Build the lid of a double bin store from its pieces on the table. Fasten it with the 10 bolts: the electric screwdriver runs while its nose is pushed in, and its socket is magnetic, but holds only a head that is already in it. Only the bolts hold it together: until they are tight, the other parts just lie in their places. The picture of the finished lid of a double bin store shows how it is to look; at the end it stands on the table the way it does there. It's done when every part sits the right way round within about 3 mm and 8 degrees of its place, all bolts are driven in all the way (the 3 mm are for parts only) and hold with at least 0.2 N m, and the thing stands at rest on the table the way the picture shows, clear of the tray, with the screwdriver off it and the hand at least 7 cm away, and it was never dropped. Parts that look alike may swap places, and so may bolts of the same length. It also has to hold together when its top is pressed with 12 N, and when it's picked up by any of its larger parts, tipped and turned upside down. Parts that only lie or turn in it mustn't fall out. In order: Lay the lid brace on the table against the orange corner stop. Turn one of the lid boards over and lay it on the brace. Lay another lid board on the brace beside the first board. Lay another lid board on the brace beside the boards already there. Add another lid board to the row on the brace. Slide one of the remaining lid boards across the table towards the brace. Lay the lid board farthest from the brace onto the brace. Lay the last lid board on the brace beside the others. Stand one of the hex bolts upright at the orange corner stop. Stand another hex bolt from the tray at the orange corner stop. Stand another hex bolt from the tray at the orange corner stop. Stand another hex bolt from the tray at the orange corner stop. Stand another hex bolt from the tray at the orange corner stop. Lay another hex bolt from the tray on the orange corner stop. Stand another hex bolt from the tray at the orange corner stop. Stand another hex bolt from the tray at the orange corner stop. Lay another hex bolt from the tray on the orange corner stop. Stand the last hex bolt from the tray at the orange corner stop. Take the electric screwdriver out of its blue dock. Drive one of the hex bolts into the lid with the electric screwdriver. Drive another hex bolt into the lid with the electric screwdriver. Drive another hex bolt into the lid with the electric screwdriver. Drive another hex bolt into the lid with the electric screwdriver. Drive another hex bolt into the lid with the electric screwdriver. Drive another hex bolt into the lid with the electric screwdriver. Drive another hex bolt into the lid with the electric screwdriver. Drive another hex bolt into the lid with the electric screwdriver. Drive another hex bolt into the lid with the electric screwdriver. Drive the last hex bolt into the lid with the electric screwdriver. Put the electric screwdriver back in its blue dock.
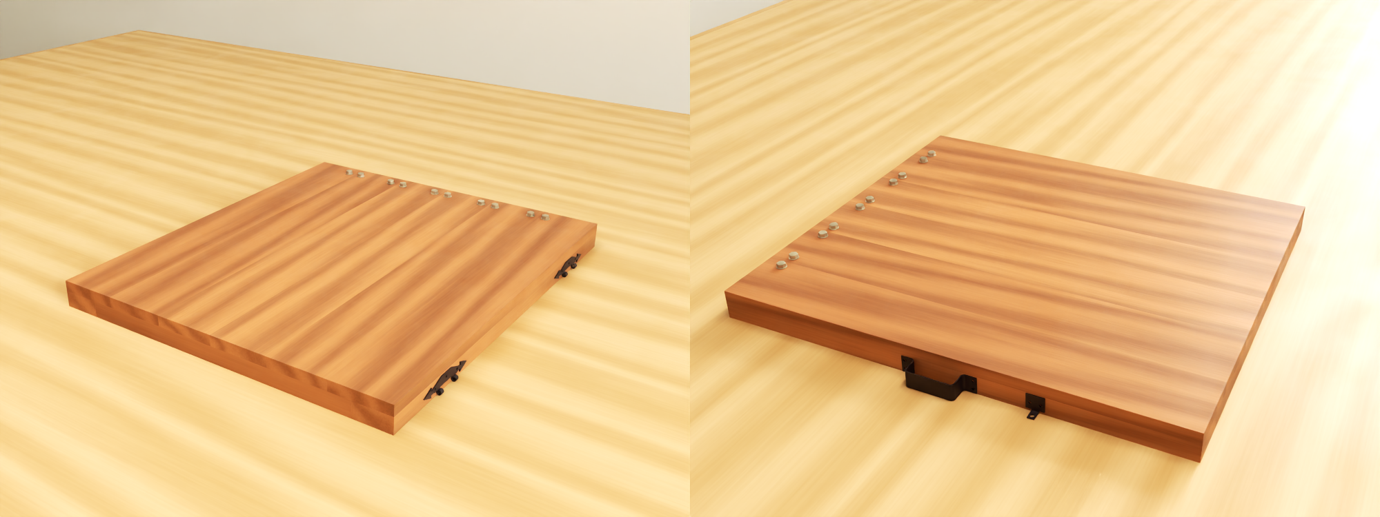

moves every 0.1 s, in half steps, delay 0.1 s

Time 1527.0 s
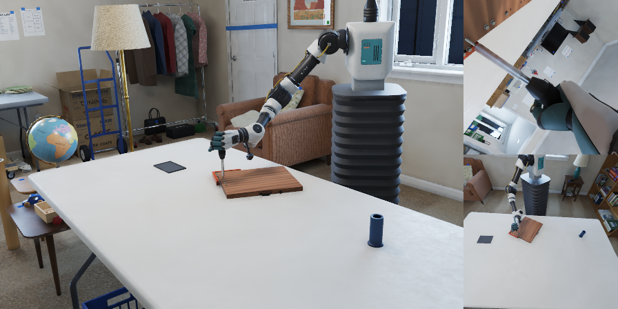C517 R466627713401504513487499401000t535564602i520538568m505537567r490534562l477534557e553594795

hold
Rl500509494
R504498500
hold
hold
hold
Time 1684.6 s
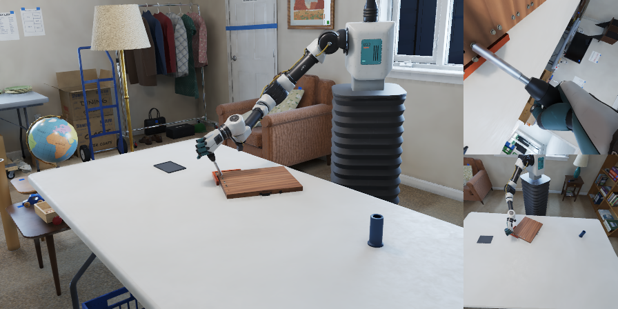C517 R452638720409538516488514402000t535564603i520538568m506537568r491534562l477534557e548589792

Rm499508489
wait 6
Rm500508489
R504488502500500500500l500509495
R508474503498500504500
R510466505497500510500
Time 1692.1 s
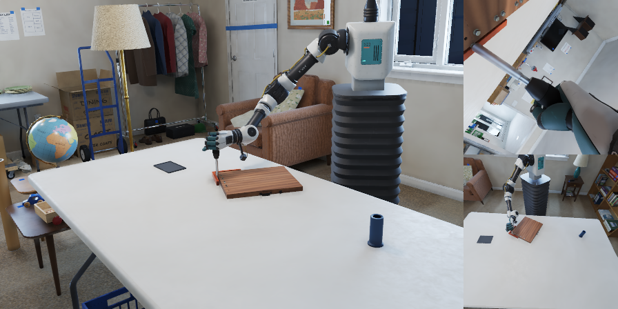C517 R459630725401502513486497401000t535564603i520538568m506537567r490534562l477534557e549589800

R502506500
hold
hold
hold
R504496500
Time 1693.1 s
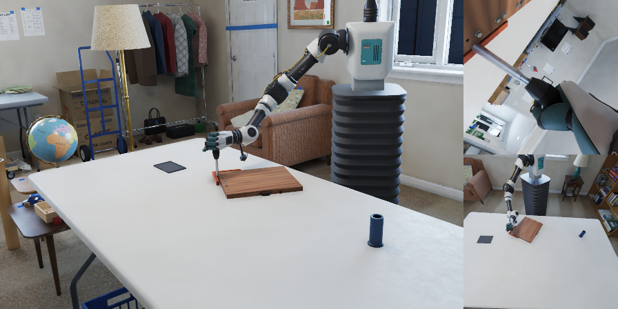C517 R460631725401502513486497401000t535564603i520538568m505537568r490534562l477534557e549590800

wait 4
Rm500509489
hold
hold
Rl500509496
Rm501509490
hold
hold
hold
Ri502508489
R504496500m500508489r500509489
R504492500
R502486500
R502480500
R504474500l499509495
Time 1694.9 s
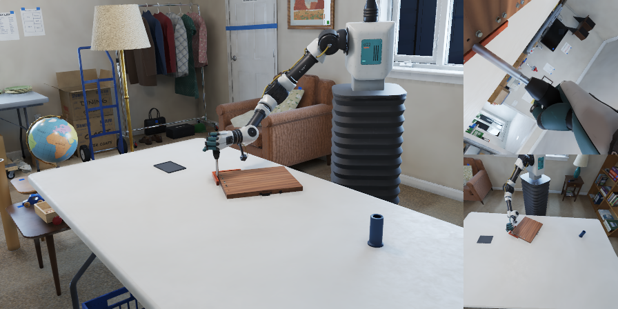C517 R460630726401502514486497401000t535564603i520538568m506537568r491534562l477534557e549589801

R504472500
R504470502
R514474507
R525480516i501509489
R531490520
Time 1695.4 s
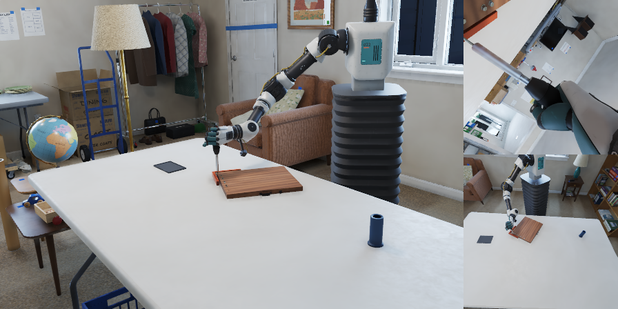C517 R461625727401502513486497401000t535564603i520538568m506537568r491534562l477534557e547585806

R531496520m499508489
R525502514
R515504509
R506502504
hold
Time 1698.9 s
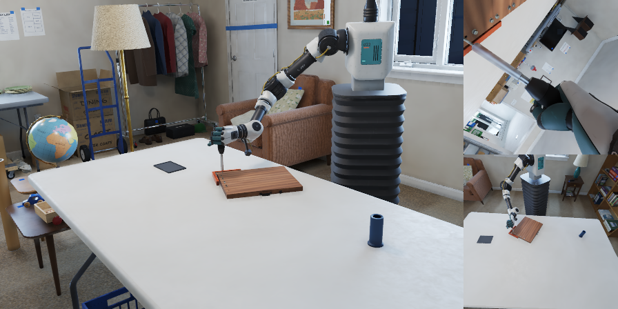C517 R465626729401501514486497401000t535564603i520538568m505537568r491534562l477534557e548586808

R497496492
R498496494
R498498494l499509495
R498500496
R500500496
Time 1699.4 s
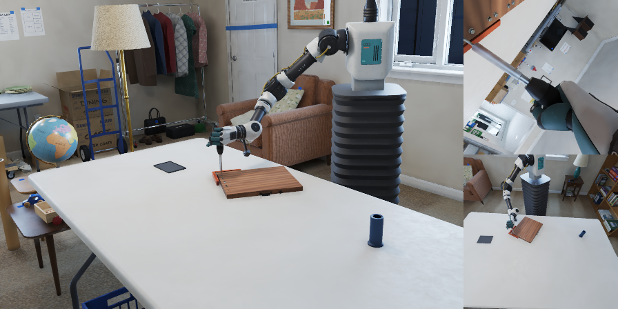C517 R464626728401501514486497401000t535564603i520538568m505537568r491534562l477534557e549587806

R502500496m501509489r499509489
R502500498
R502500500
hold
hold
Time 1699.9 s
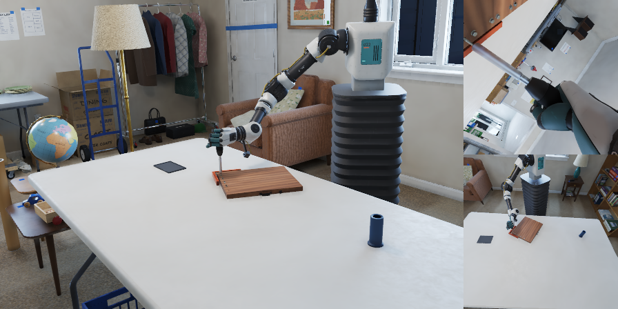C517 R464627727401501514486497401000t535564603i520538568m506537568r490534562l477534557e549588805

hold
hold
Rm500509490
hold
Rl500509495
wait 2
Rm499508489
hold
Rr500509489
R502498498
R504500498
R502504500
R500506502
R498506500
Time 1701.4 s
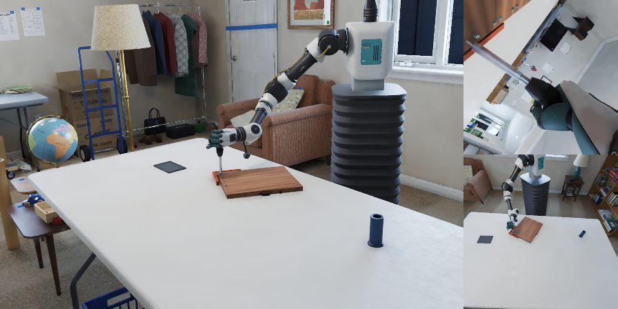C517 R463629727401501514486497401000t535564603i520538568m505537568r491534562l477534557e550588805

R500506500m500508489
R502506500
R502506500
R502506500
hold
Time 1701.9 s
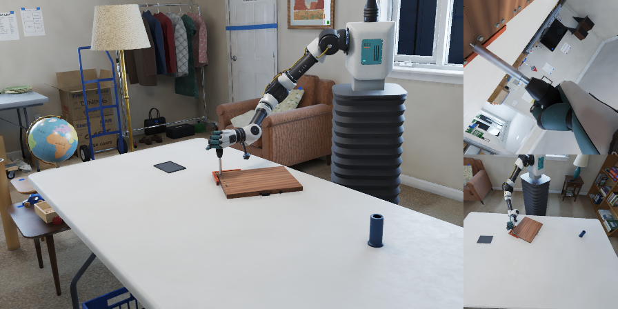C517 R463630727401502513486497401000t535564603i520538568m505537568r491534562l477534557e550589804

R502504502
Rm501509489
hold
R502502500
hold
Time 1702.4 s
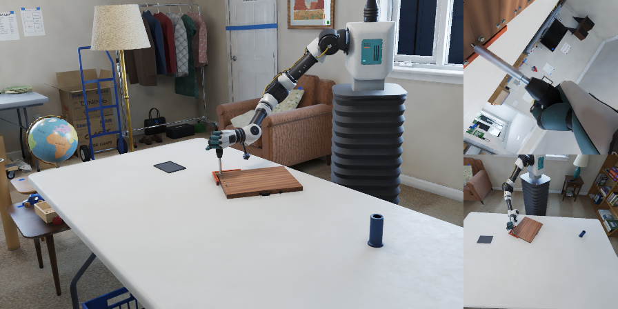C517 R463630727401503513487497401000t535564603i520538568m506537568r491534562l477534557e550589804

hold
R504502500
hold
R504504500r499508489
hold
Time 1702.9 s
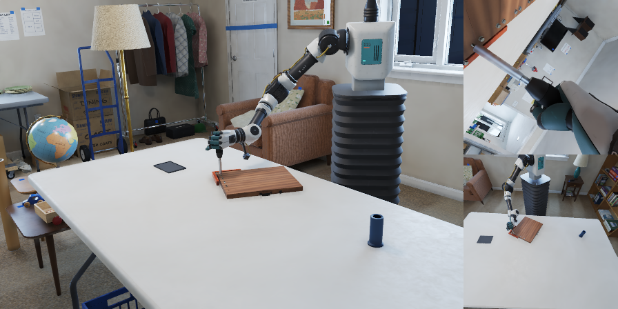C517 R463630727401503513487497401000t535564603i520538568m506537568r491534562l477534557e550589804

Rm500508489
hold
hold
hold
R504504500
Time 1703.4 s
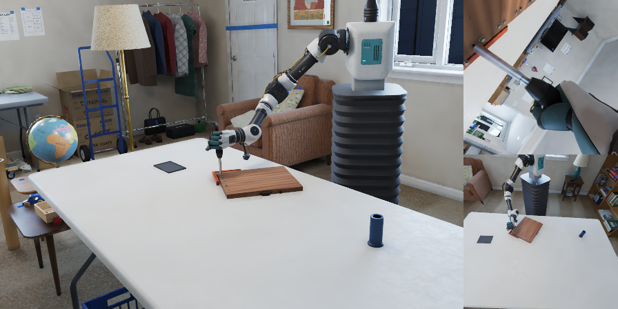C517 R463630727401503513487497401000t535564603i520538568m506537568r490534562l477534557e550589804

hold
hold
hold
Rm500509489
R504504500
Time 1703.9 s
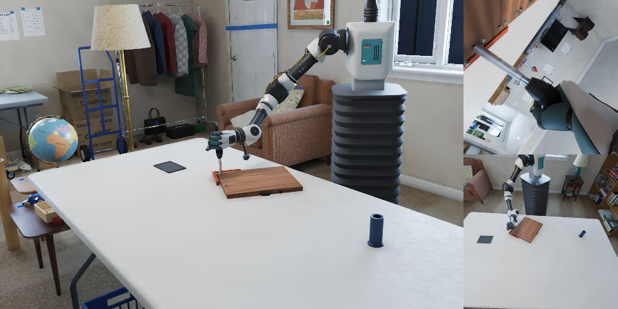C517 R463631727401503513487497401000t535564603i520538568m506537568r490534562l477534557e550589803

hold
hold
hold
hold
hold
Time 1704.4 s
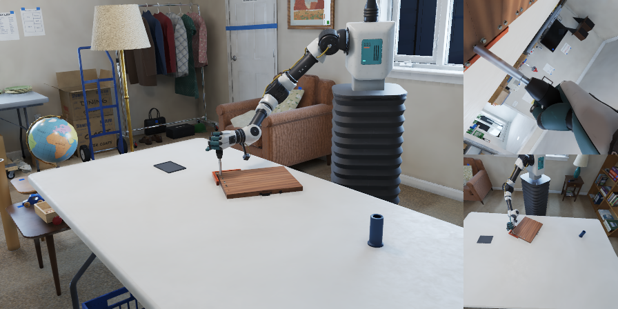C517 R463631727401503513487497401000t535564603i520538568m505537568r490534562l477534557e550589803

R504504502
Rr500509489
hold
hold
R504504500
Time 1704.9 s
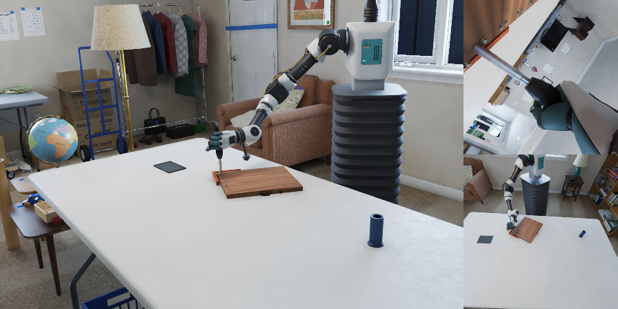C517 R463631727401503513487497401000t535564603i520538568m505537568r491534562l477534557e550589803

hold
hold
hold
hold
R502504502
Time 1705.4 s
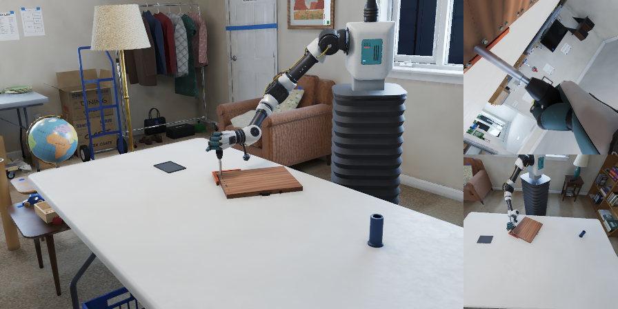C517 R463631727401503513487497401000t535564603i520538568m505537568r491534562l477534557e550590803

hold
R504504500
hold
R502504500m499508489
hold
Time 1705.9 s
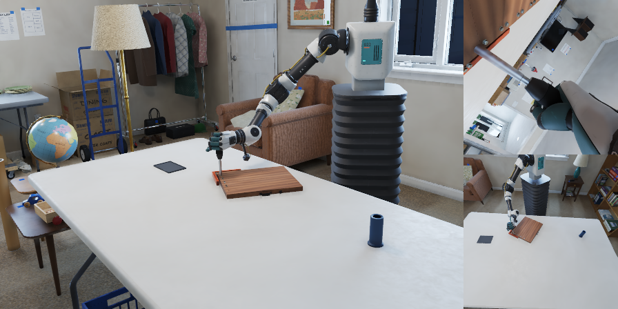C517 R463631727401503513487497401000t535564603i520538568m505537568r491534562l477534557e550590803

hold
hold
Rt499502498
Rt499503498m500509489
hold
hold
Rm501508489
Rr500508488
Rt499503498
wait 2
R502502500
R496502498502500496500t499504498
R486502495505500486500
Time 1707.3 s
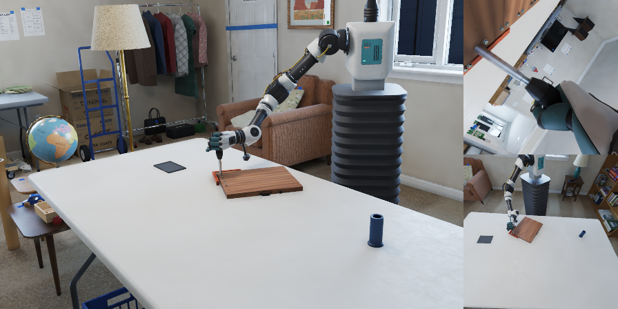C517 R462632727401504513487497401000t535565602i520538568m506537568r491534562l477534557e550589803

R475508492509502477500t499503499
R469512488510502471500t500501499l499509496
R467514486512500469500t500501499
R469516488510500469500
R475514490508500473500m500509489r499509489
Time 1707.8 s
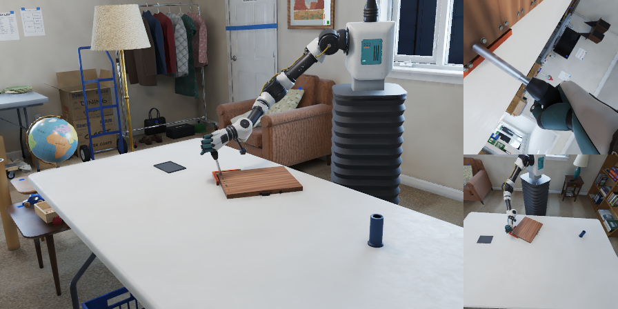C517 R454636724405527515487509401000t535564602i520538568m506537568r491534562l477534557e547587799

R481512491507500478500
R492504495505500486500l500509495
R500496496t499502499
R504490498
Rt499501499
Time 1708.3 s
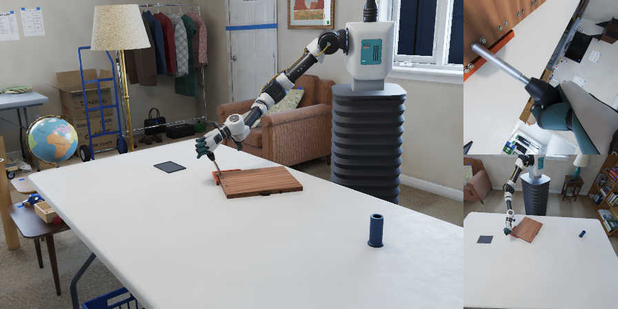C517 R451639723409537516488514402000t535564602i520538568m506537568r490534561l477534557e547588795

hold
hold
hold
R504494500500500498500m499509489
hold
hold
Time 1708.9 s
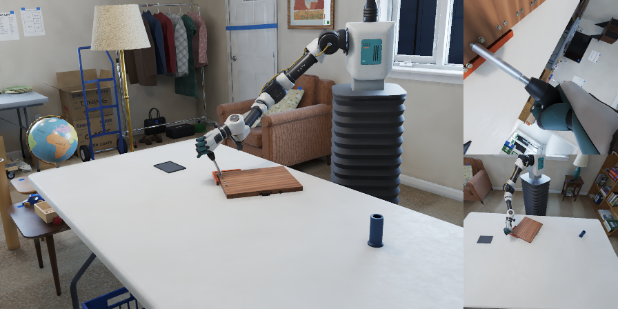C517 R452638723409537516489514402000t535564602i520538568m505537568r490534561l477534557e547587796

R502496500
hold
Rt499502499
hold
Rt499503499m500509489
Rt499502499
hold
Rt500501499
Ri502508489m501509489
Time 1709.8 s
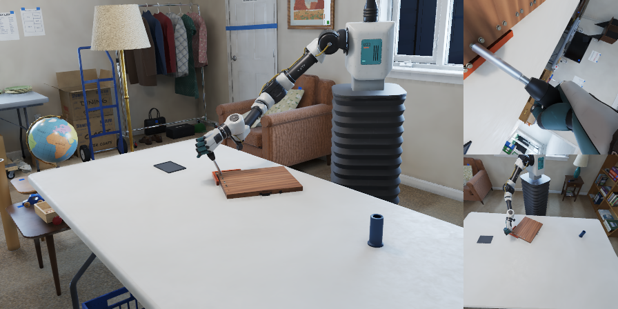C517 R452638723409537516488514402000t535564602i520538568m505537568r490534561l477534557e547587795

hold
Rr500509490
hold
hold
hold
hold
hold
Ri501509489m500508489l500509495
hold
hold
Rm499509489
hold
hold
hold
hold
Ri501509489
Rr499509489
hold
hold
Rm500509489
Rt499502499
hold
hold
hold
Rm501509489
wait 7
Rm500508489
hold
hold
hold
hold
Rm499509489
hold
hold
hold
hold
hold
hold
Rm500509489
hold
hold
hold
hold
Rm501509489
hold
hold
hold
Rl499509496
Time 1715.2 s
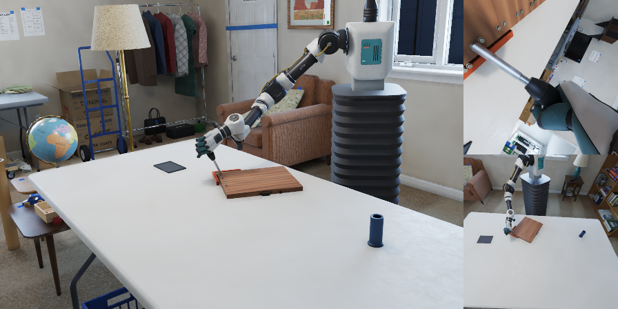C517 R452638723409538516488514402000t535564602i520538568m506537568r490534562l477534557e547587795

hold
hold
hold
Rm500508489
Rl500509495
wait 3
R506490500500500502500r500509489
R510478501498500506500m499509489
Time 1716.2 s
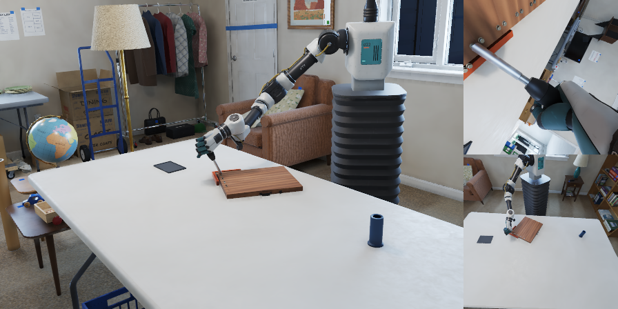C517 R452638723409537516488514402000t535564602i520538568m506537568r491534562l477534557e547587796

R512466503497500510500
R509466511497500512500
R509470517495500514500
R513474521493500518500
R518476523493500522500
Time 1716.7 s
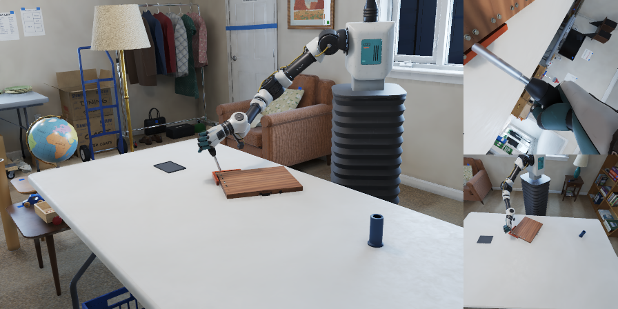C517 R454631726405527515487508401000t535564602i520538568m505537568r491534562l477534557e544583803

R522480525494500524500
R522482525492500525500m500508489
R521484521491500523500
R519488517493500520500
R517490515497500516500
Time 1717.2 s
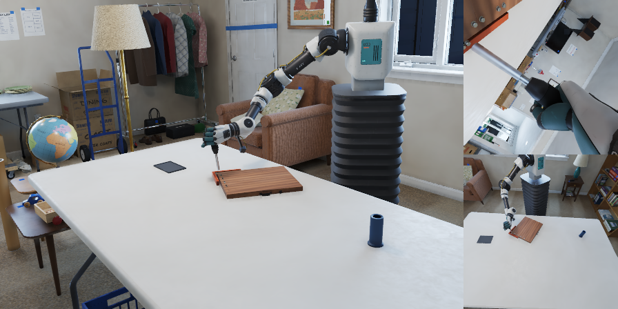C517 R458627732401508513486499401000t535564602i520538568m505537568r491534562l477534557e545582808

R515494513497500512500
R511498509499500508500
R506500506498500504500m501509489
R502498502
R502496500
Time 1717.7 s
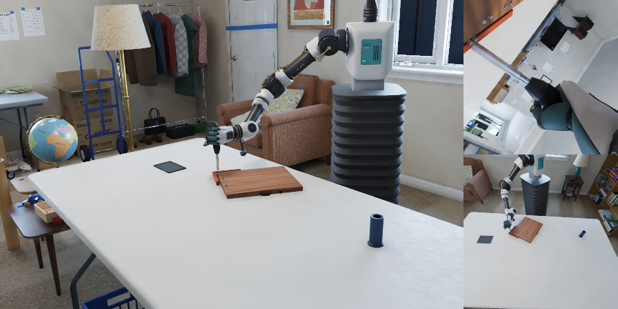C517 R460627734401501513487496401000t535564602i520538568m506537568r491534562l477534557e546583809

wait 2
Rr499508489
hold
R502496500500500500500
Rm500509489
hold
R502494498l500508495
hold
Rm499509489
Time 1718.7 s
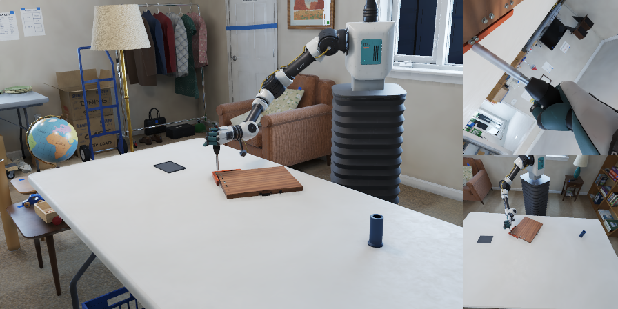C517 R460627734401501513487496401000t535564602i520538568m505537568r490534562l477534556e547583809

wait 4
Rl500509495
hold
Rm500509489
Rt499503499
hold
Rt499502499
hold
Rt499501499
R500498498m501509489
R500498496
R498498494r500509489
R498498494
R498498494
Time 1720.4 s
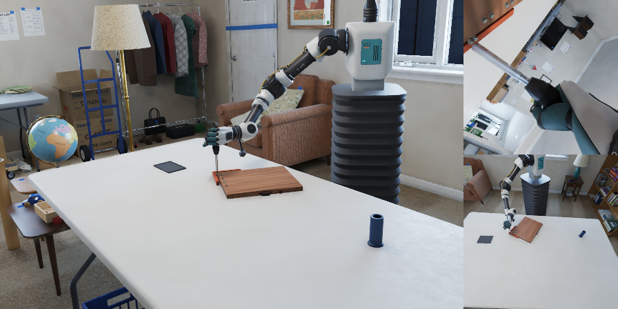C517 R459628734401501513487496401000t535564603i520538568m506537568r491534562l477534556e547584808

R498498496
R498496496
R498496496m500509489
R498496494
R498496494l500509496
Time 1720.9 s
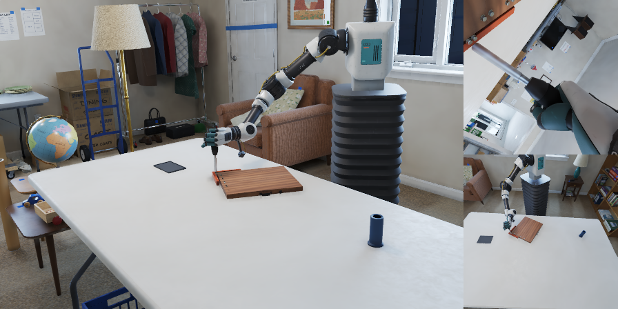C517 R458628733401501513487496401000t535564603i520538568m506537568r491534562l477534556e547585806

R498496496
R496496496m499509489
R496496494
R498496494
R498498494
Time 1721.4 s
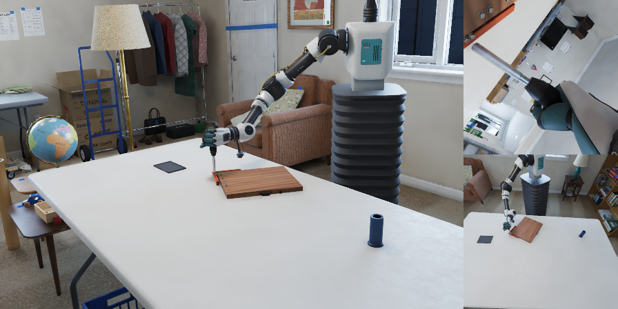C517 R456629732401501513487496401000t535564603i520538568m505537568r491534562l477534557e547585804

R500498496
R500500496r499509489l499509495
R502500498
R502502498
hold
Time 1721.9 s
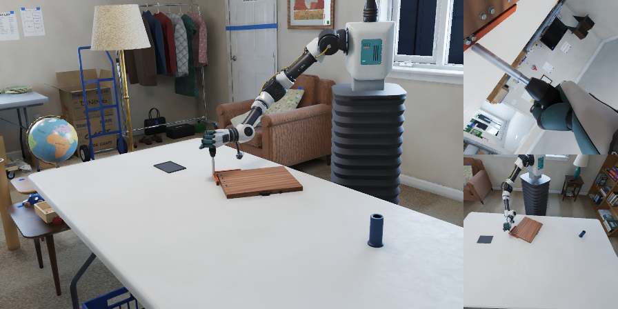C517 R456630731401501513487496401000t535564603i520538568m505537568r490534562l477534557e547586803

R502498500m500509489
hold
Rt499502499
Rt499503498
Rm501509489
Rt500502499
Rl500509495
R504494500
R506494500
R508494499
R508494499
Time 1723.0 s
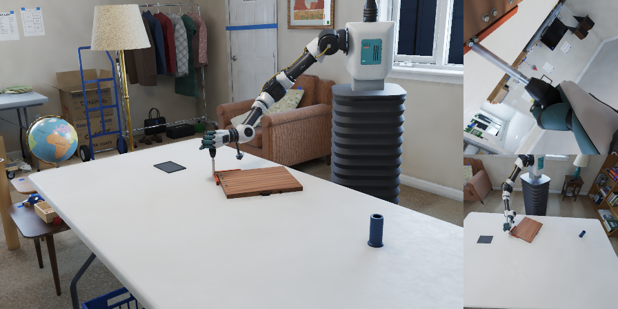C517 R456630731401501513487496401000t535564603i520538568m506537568r490534562l477534557e547587803

R508496497t499501499
Rm500509489
R506496496
R504496496t499502499
R504494496
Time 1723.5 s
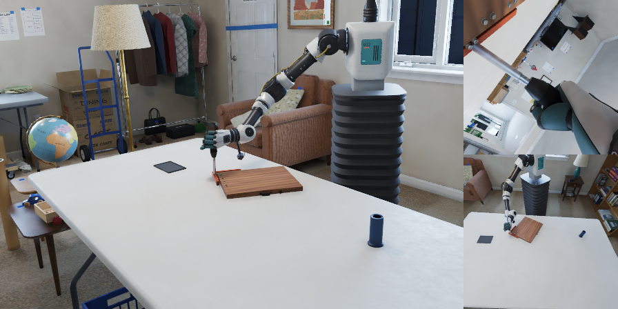C517 R457630731401501513487496401000t535564602i520538568m506537568r490534562l477534557e548587803

hold
Rm499509489
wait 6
Rm500509489
hold
hold
hold
hold
Rm501509489
hold
hold
hold
hold
Rr500509489
hold
Rm500509489
hold
hold
hold
hold
hold
Rm499509489
hold
Rl500509496
hold
hold
hold
Rr499509489
hold
hold
Rm500508489
hold
hold
hold
hold
Rm501509489
hold
hold
hold
hold
Rl499508495
R502492498
R500486498
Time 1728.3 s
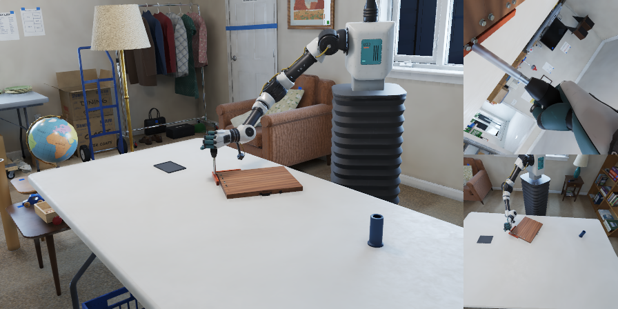C517 R457630730401501513487496401000t535564602i520538568m506537568r490534562l477534557e548587803

R502480504m500509489
R509478511l500509495
R513482517
R515488517
R511494513
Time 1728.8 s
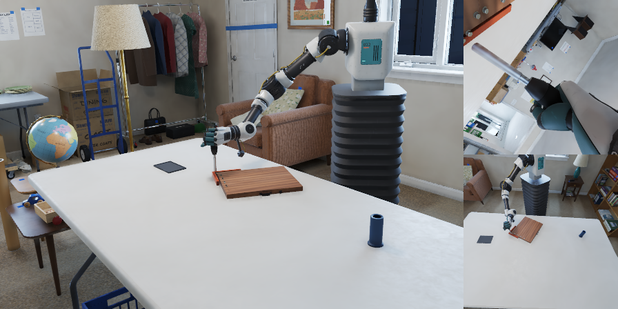C517 R458627733401501513487496401000t535564602i520538568m506537568r490534562l477534556e546583808

R509498509m499509489
R504498506500502500500
R504498502
hold
hold
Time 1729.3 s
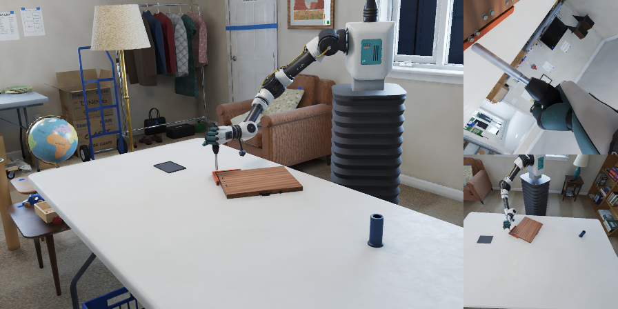C517 R459627735401501514486496401000t535564602i520538568m505537568r490534562l477534556e546583809

hold
hold
Rt499503499
Rm500509489
hold
Rt500502499
Rt500501499
Rm501509489
hold
Rt499502498
Rl500509495
hold
Rt499503499
hold
Rt499502499m500509489
Rt499501499
hold
hold
Rl500509496
Rm499509489
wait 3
R502496498
R502496496t499502499
R500498494
R499498492t499503499r500509490
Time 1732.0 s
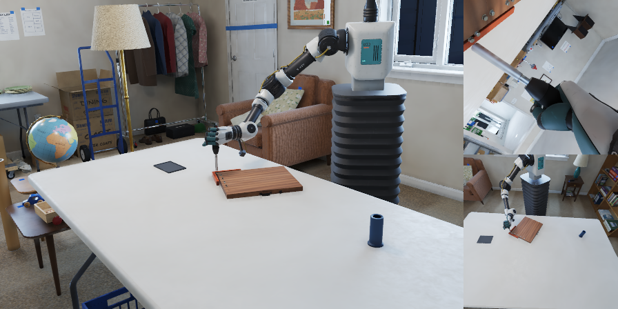C517 R459628734401501514486496401000t535564602i520538568m505537568r490534562l477534557e547584808

R499498492t500502499m500509489
R499498492
R500498494t500501499
R502498494
R502500496r500509489
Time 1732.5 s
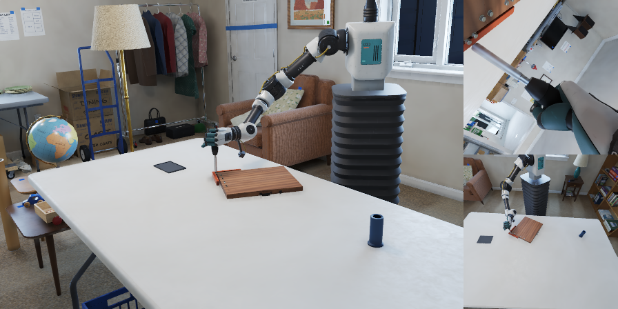C517 R458628733401500514486496401000t535564603i520538568m505537568r491534562l477534557e547585806

R502502498t499502499m501508489
R504502500
R504502500
R504500498
hold
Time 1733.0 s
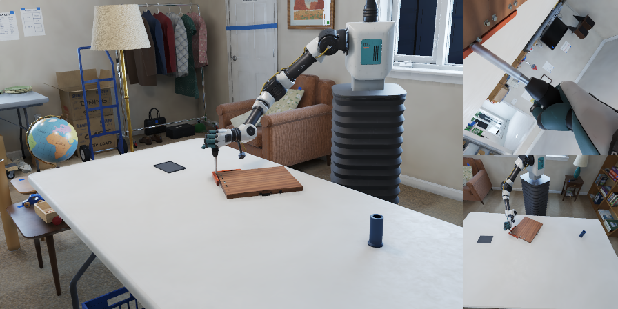C517 R458630733401501514486496401000t535564603i520538568m506537568r491534562l477534557e548586805

R502498500r499508489
R502498500
Rm500509489
hold
hold
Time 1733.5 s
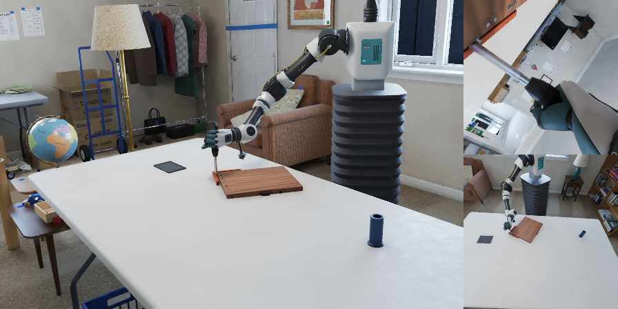C517 R458630733401501514486496401000t535564603i520538568m506537568r491534562l477534557e548586805

hold
Rl499508495
Rm499508489
hold
hold
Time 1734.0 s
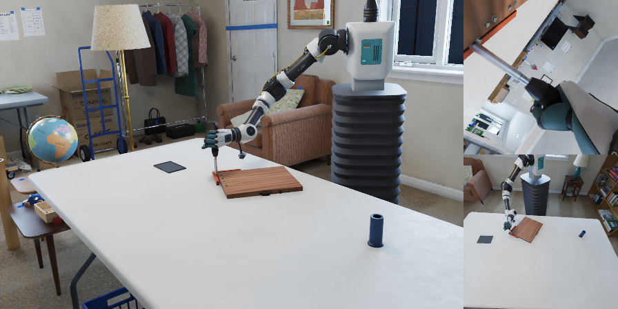C517 R458630733401501514486496401000t535564603i520538568m505537568r491534562l477534557e548586805

hold
Rl500509495
hold
R502494500m500509489
R502490500
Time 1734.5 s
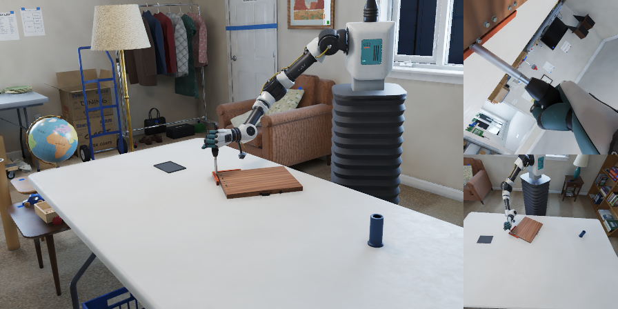C517 R458630733401501514486496401000t535564603i520538568m505537568r491534562l477534556e548586805

R502490500
R502490500l500509495
R502496500
R502498500m501509489
R504500498
